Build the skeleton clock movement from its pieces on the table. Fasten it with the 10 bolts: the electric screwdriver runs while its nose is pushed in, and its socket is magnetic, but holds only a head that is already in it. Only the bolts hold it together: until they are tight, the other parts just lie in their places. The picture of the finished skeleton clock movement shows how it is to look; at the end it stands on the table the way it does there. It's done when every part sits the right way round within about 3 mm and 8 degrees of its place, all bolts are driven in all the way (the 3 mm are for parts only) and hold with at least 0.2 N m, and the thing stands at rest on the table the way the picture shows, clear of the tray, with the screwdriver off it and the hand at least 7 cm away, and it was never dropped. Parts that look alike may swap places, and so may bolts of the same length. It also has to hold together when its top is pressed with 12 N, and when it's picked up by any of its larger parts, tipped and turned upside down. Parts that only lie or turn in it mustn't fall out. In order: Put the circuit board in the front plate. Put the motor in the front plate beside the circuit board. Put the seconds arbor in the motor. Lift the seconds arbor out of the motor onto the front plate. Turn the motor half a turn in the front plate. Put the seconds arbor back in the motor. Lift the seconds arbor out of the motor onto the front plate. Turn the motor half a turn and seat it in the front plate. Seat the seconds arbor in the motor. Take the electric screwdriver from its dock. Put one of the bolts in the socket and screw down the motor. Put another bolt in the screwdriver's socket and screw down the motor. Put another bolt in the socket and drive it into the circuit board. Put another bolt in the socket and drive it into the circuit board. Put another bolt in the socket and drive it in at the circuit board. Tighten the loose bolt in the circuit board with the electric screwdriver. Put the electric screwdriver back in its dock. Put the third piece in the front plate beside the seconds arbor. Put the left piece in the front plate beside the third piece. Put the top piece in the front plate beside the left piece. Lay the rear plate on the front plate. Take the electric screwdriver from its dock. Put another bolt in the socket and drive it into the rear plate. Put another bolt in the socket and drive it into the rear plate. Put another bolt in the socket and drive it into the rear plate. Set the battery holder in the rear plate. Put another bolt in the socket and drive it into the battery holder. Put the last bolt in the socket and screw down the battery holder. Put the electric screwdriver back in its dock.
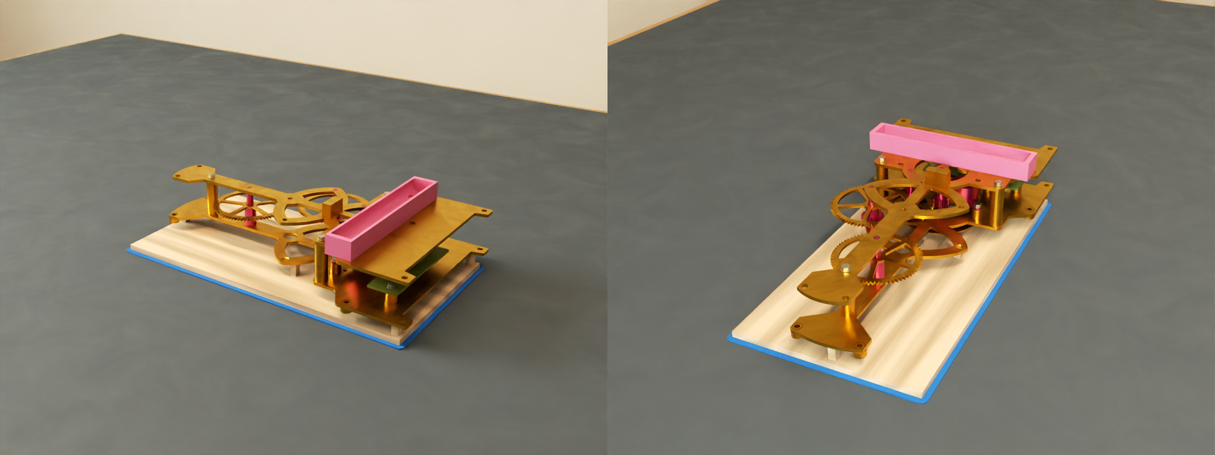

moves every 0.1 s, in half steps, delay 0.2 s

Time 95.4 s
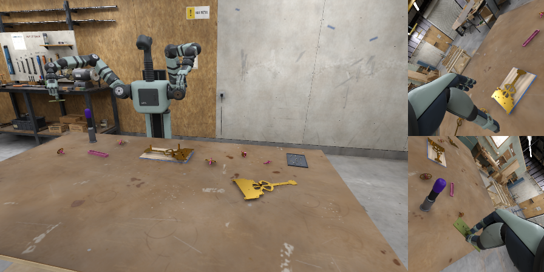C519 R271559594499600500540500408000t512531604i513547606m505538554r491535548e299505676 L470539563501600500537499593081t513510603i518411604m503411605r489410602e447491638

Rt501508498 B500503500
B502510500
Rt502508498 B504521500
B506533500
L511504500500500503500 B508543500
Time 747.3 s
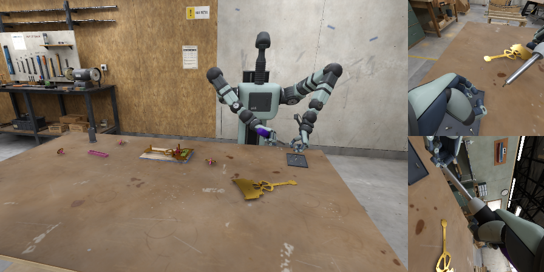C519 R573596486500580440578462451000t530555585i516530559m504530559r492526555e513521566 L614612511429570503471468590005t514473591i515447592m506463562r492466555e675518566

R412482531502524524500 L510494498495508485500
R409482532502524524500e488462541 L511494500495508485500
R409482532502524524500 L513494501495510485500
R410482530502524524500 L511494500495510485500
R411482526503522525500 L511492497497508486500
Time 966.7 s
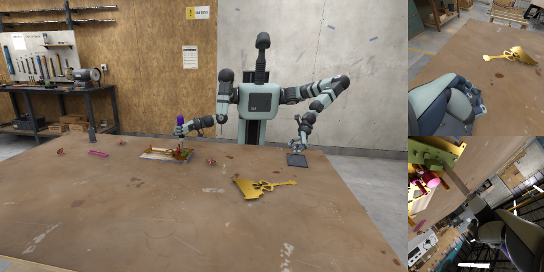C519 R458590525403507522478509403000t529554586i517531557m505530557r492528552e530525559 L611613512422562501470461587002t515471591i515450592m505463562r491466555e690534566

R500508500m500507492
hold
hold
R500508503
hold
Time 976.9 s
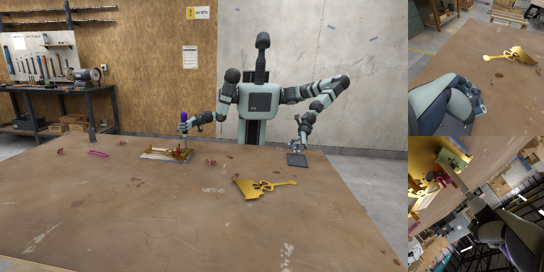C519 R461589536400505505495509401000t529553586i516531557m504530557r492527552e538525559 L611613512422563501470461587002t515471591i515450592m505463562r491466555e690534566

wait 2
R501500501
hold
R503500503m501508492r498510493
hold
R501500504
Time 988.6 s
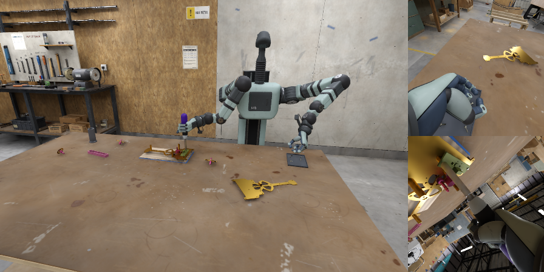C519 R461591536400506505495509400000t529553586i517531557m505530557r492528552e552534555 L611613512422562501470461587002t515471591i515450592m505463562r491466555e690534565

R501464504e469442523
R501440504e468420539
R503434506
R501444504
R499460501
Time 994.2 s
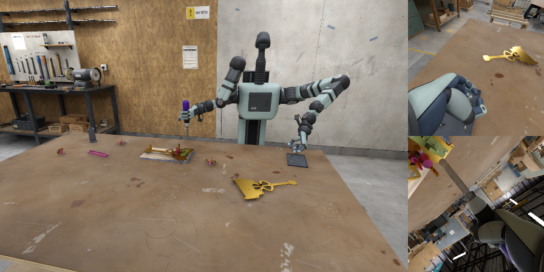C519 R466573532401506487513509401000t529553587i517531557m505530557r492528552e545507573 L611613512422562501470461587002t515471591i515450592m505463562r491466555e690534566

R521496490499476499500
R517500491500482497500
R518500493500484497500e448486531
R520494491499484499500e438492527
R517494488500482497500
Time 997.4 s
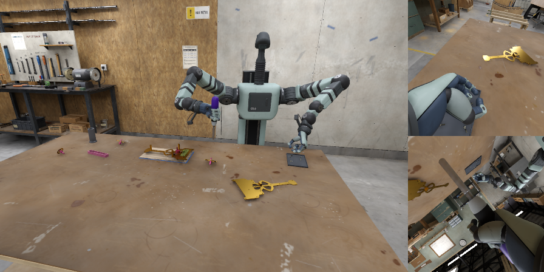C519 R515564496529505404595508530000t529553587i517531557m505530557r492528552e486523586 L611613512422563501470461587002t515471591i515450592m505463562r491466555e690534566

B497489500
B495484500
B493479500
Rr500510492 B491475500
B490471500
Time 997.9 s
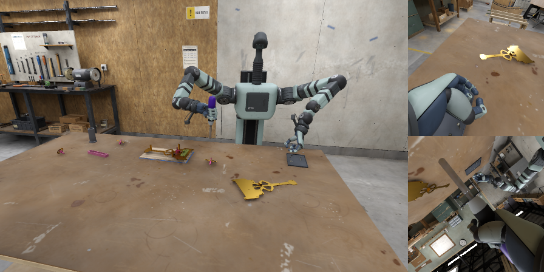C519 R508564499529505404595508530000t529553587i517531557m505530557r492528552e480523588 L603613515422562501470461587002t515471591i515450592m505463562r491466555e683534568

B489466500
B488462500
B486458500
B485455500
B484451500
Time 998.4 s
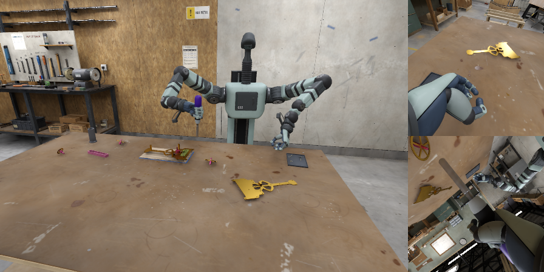C519 R491564506529505404595508530000t529553587i517531557m505530557r492528552e461523596 L586613522422562501470461587002t515471591i515450592m505463562r491466555e665534576

B483448500
Rr499510493 B482444500
B481441499
B480439499
B479437500
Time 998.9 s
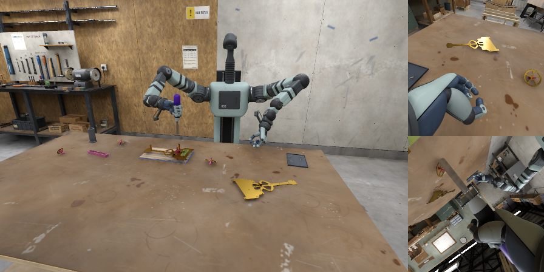C519 R459564518529505404595508529000t529553587i517531557m505530557r492528552e432523607 L554613534422563501470461587002t515471591i515450592m505463562r491466555e636534587

B478434500
B478432500
B477431500
B477431500
B477429500
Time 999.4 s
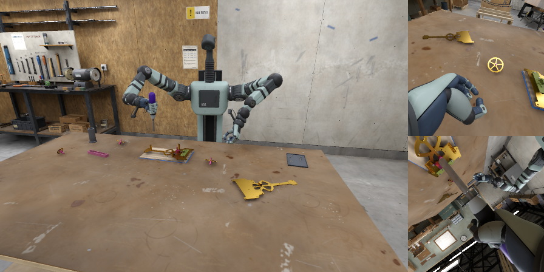C519 R423564532529505404595508529000t529553587i517531557m505530557r492528552e397523621 L518613548422563501470462587002t515471591i515450592m505463562r491466555e601534600

Ri501507491 B476428500
R500498503 B476428500
B476429500
B477429500
B477430500
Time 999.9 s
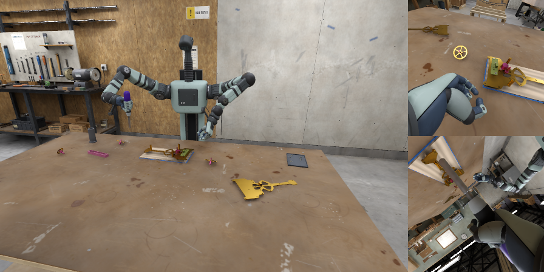C519 R388564546529505404595508529000t529553587i517531558m505530557r492528552e359523636 L484613562422563501470462587002t515471591i515450592m505463562r491466555e563534615

B478431500
B478433499
Rr498510492 B478434499
B479436500
B480439500
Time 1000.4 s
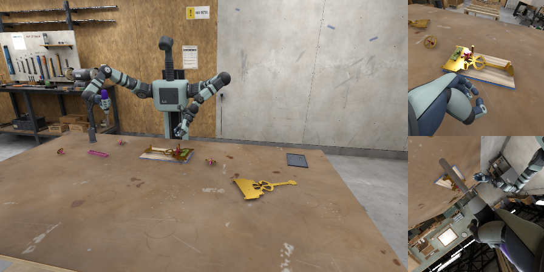C519 R352564560529505404595508529000t529553587i517531558m505530557r492528552e323523650 L447613576422563501470461587002t515471591i515450592m505463562r491466555e526534629

B480441500
B481444500
B483447500
Rr500510492 B484450500
Ri500507490 B485454500
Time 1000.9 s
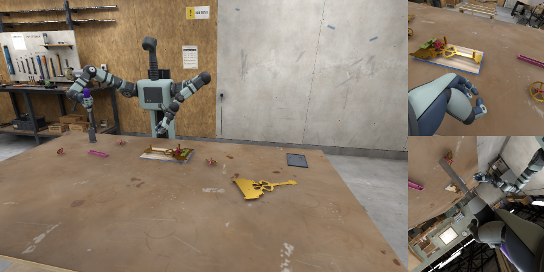C519 R321564572529505404595508529000t529553587i517531558m505530557r492528552e292523662 L416613588422563501470462587002t515471591i515450592m505463562r491466555e495534642

B486458500
B487462500
Ri501507490 B489466500
B490470500
B492475500
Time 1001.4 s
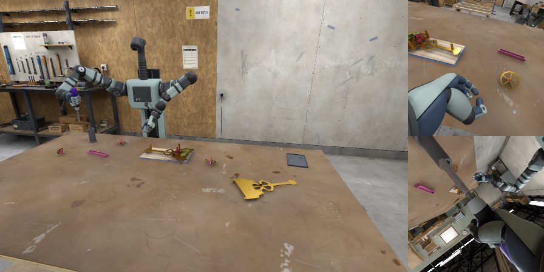C519 R297564582529505404595508529000t529553587i516531558m505530557r492528552e270523671 L393612597422563501470462587002t515471591i515450592m505463562r491466555e474534650

Rm499508492 B493479500
Rr499510493 B495484500
B496488500
B498493500
Rm500508492
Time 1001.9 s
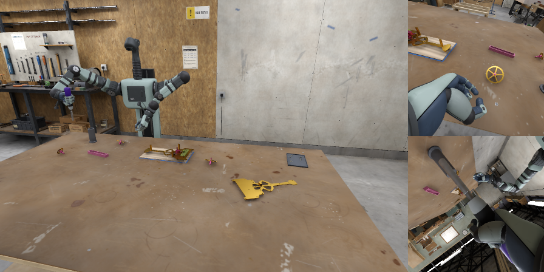C519 R288564585529505404595508529000t529553587i517531558m504530557r492528552e260523675 L384613601422563501470462587002t515471591i515450592m505463562r491466555e463534654

hold
hold
hold
Rm501508492
hold
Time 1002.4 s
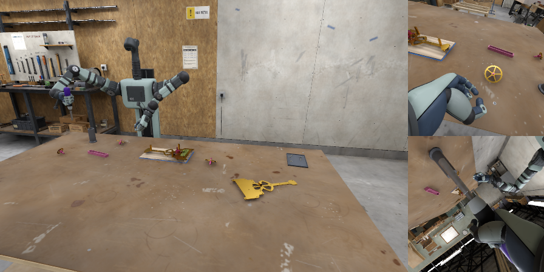C519 R288564585529505404595508529000t529553587i517531558m504530557r492528552e259523675 L384613601422563501470461587002t515471591i515450592m505463562r491466555e463534654

Rr499510492
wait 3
Ri501507490
hold
R506498506500502500500
R513500510500512500500
R526504514501524501500
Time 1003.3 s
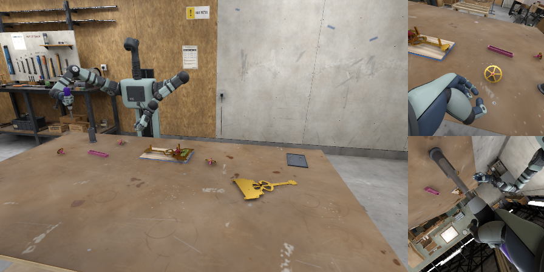C519 R289564585527505404596508528000t529553587i517531558m505530557r492528552e259523675 L384613601422563501470461587002t515471591i515450592m505463562r491466555e463534654

R536506518501538501500m499508492
R543510522501548501500
R547512523501552501500
R547512523501554501500
R547514523501556501500
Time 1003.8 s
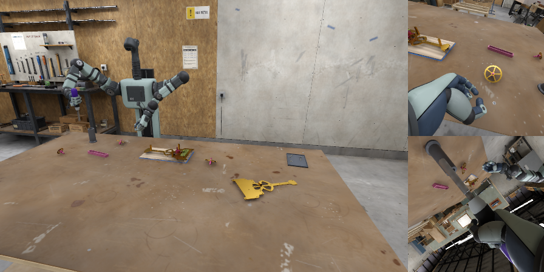C519 R297567589493505400599508494000t529553587i517531558m504530557r492528552e269510679 L384613601422563501470462587002t515471591i515450592m505463562r491466555e463534654

R541514523503554500500
R534512522501544499500
R532510519500534500500e593470487
R524510512503526500500m501508493
R513498510499518499500r499510493
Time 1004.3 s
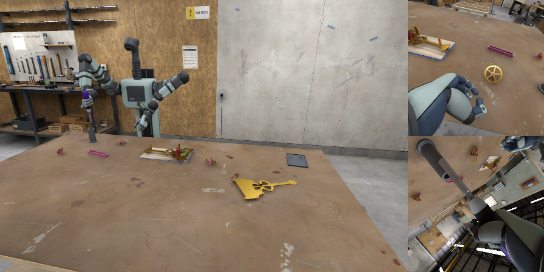C519 R307572594450506414586509451000t529553587i517531558m504530557r492528552e289502674 L384613601422563501470461587002t515471591i515450592m505463562r491466555e463534654

R503492506
hold
R492498500
hold
hold
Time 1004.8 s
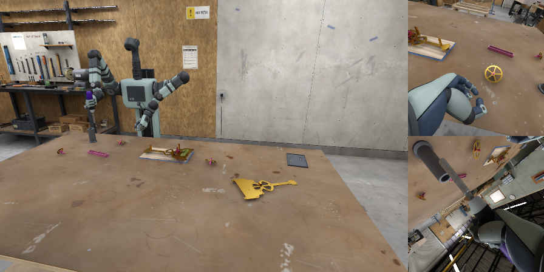C519 R308571595445505417583509445000t529553587i517531558m505530557r492528552e301497676 L384613601422563501470461587002t515471591i515450592m505463562r491466555e463534654

hold
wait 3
Rm499508492
R500498503
hold
hold
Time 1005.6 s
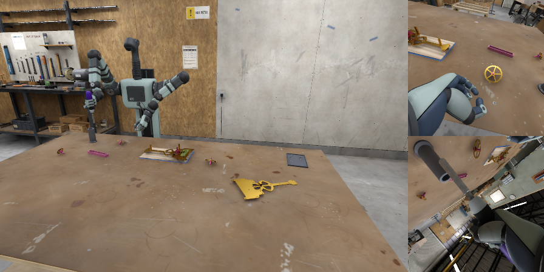C519 R308571595445506417583509445000t529553587i517531558m504530557r492528552e301497676 L384613601422562501470461587002t515471591i515450592m505463562r491466555e463534654

hold
hold
Rm501508492
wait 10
R499498499m500508493
R500498489499500499500
R502500474
R505500457r499510492
R507500446499502499500
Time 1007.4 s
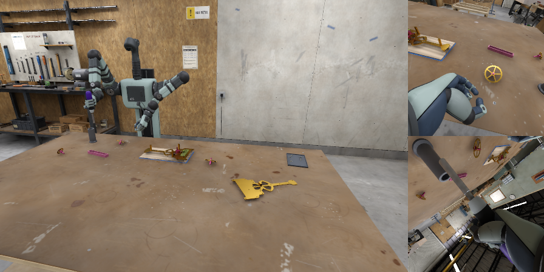C519 R308571593445505417583508445000t529553587i517531558m505530557r492528552e302498674 L384613601422562501470461587002t515471591i515450592m505463562r491466555e463534654

R512506439
R513516443499500499500
R508540466m499508492e507540449
R503560489
R499562501
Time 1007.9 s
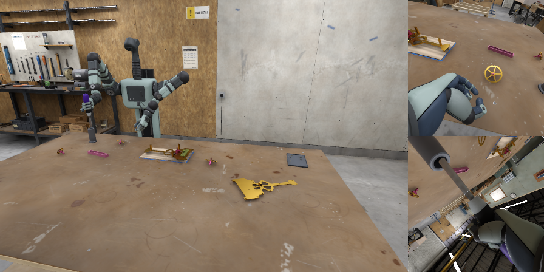C519 R310575578444504417583507444000t529553587i517531558m505530557r492528552e304506664 L384613601422563501470461587002t515471591i515450592m505463562r491466555e463534654

R499554504
R497538503
R499526501
R497514503m501508493
hold
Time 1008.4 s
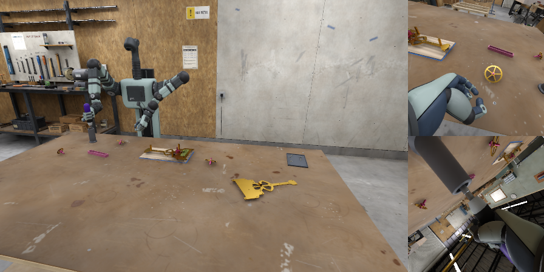C519 R310589577444504417583507445000t529553587i517531557m504530557r492528552e308514655 L384613601422562501470461587002t515471591i515450592m505463562r491466555e463534654

hold
Rr499510493
hold
R499500501
R499502501
R500506503
R500508503
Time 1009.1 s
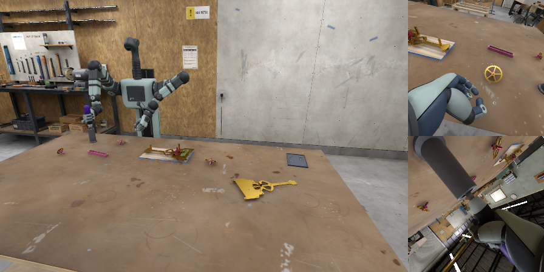C519 R310591577444504417583507445000t529553587i517531558m505530557r492528552e309515654 L384613601422562501470461587002t515471591i515450592m505463562r491466555e463534654

R500510503
R499510501
R500508500
R501508501
R500510503
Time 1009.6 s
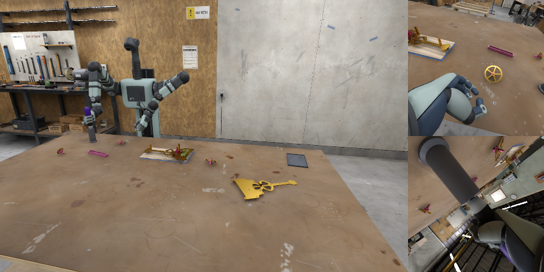C519 R310594577444504417583507445000t529553587i517531558m505530557r492528552e310518652 L384613601422562501470461587002t515471591i515450592m505463562r491466555e463534654

R500510503
R500508503m499508492
R501506501
R499496501
R499496501
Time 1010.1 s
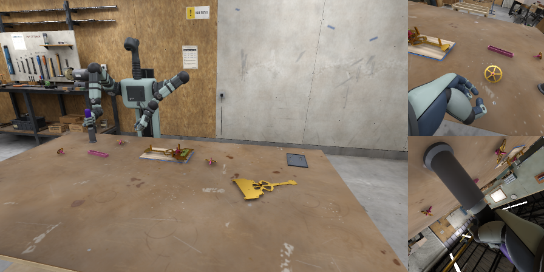C519 R310596577444504417583507445000t529553587i517531557m504530557r492528552e310519651 L384612601422563501470462587002t515471591i515450592m505463562r491466555e463534654

hold
Rm501508492
hold
R500498503i500502498m500501498r500501499
Rt499495505i500498509m500502503r500501501
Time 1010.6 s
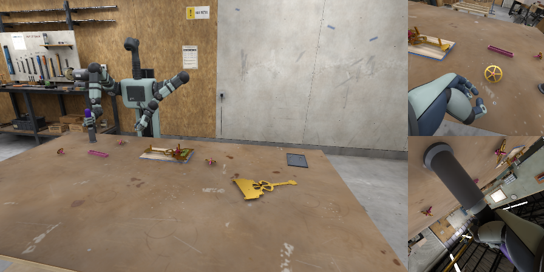C519 R310596577444504417583507445000t529553587i517531558m505530557r492528552e311519651 L384613601422563501470461587002t515471591i515450592m505463562r491466555e463534654

Rt498476516i501507533m500507523r500501515
Rt490453519i502534546m499527541r498518539
Rt485448511i502557535m499552541r496543546
Rt487462501i501550512r497558531
R499500501500500500500t492478496i499527498m500533505r499545509
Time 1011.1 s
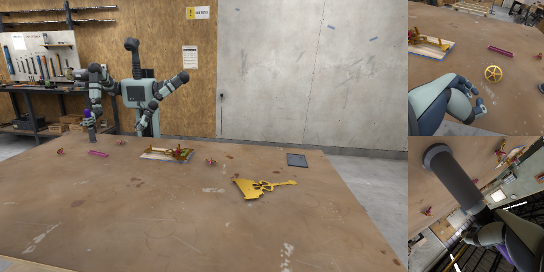C519 R310596577444504417583507445034t521512607i519562606m504555600r490543593e310519651 L384613601422562501470461587002t515471591i515450592m505463562r491466555e463534654

Rt496490497m500515499
Ri499503499m500508499r501509498
R499500504
R507498515t500499500
R519496532
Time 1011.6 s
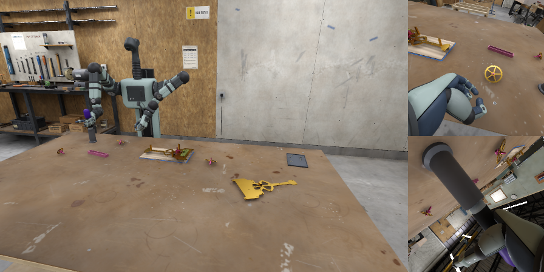C519 R311596577444504417583507445081t513490603i518589604m503589605r490589602e310519651 L384613601422562501470461587002t515471591i515450592m505463562r491466555e463534654

R534496554
R541498570
R540496569
R535494559
R528494543
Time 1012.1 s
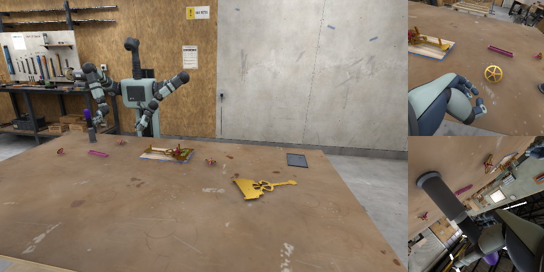C519 R319595591444504417583507445081t513489603i517589604m503589605r490590602e295521652 L384613601422562501470461587002t515471591i515450592m505463562r491466555e463534654

R520498531
R512498520
hold
hold
hold
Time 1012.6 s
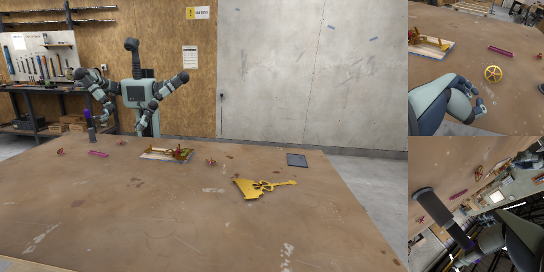C519 R324595598445504417583507445081t513489603i517589604m503589605r490590602e287527651 L384613601422562501470461587002t515471591i515450592m505463562r491466555e463534654

hold
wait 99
R500500503e483518498
Re469532495
R499500501e467536496
Re473536496
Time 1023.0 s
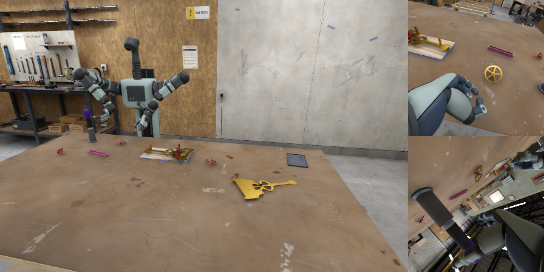C519 R324595598445504417583507445081t513489603i517589604m503589605r490590602e283530651 L384613601422562501470461587002t515471591i515450592m505463562r491466555e463534654

Re474540495
Re477542495
Re480542495
Re483544495
Re487546493
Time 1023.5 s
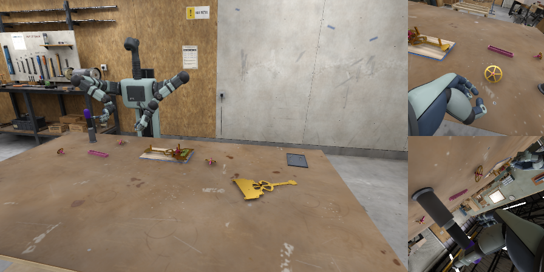C519 R324595597444504417583507445081t513489603i517589604m503589605r490590602e276541650 L384613601422562501470461587002t515471591i515450592m505463562r491466555e463534654

Re490550493
R499496501e491544497
R496480499501500499500
R493460496504500496500
R489444495507498493500
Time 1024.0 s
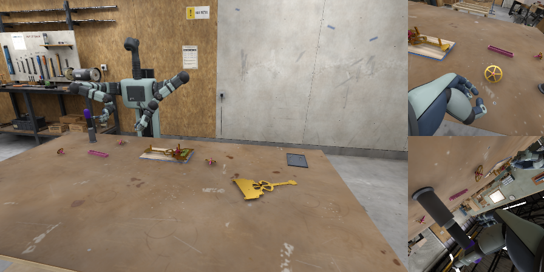C519 R324593597444505417583507445081t513489603i517589604m503589605r490590602e272551650 L384613601422563501470461587002t515471591i515450592m505463562r491466555e463534654

R489436492508498491500e499406527
R487426490510498490500e501374548
R484414488512498487500e483384572
R478404482519500483500
R468406475528506474500
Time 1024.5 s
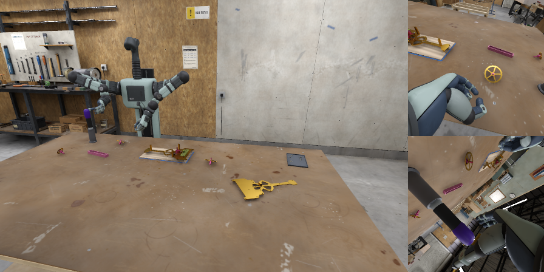C519 R320576593447517417584504446081t513489603i517589604m504589605r490590602e268527662 L384613601422562501470461587002t515471591i515450592m505463562r491466555e463534654

R461426468538512467500
R458452463543516461500
R458482463546520458500
R460508464544524457500
R465528467544526457500
